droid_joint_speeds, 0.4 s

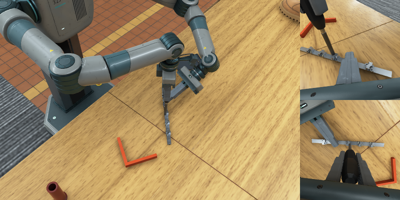R joints 93 11 -91 78 -87 91 29, 662 7 155, 0 0 -100, 62 -79 0, 28. L joints 70 33 -87 70 -41 67 -92, 627 58 37, -29 -81 -51, -94 34 0, 0. Torso joints 629. Base. Camera 1058 -569 1020, -39 47 -79, 76 65 0

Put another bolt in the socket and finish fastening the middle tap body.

[0.05, -0.01, 0.03, -0.02, 0.04, 0.04, -0.01, 0.85, 0.02, 0.01, 0.00, 0.02, 0.00, 0.00, 0.02, 1.00, 0.001, 0.000, 0.000, 0.000]
